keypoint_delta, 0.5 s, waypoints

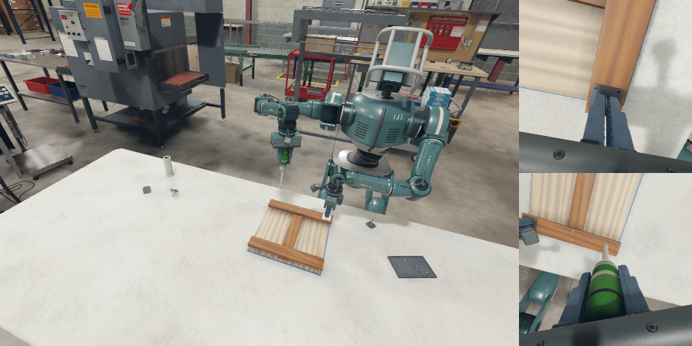R 121 537 877, 0 100 0, -99 0 -17, 31. L 338 777 831, -1 100 1, 36 0 93, 5. Base. Camera 1595, 2 56 82, 100 -4 0

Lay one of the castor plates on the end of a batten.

R499500500470499495531499506 L500501501504499513495499486 B500500500
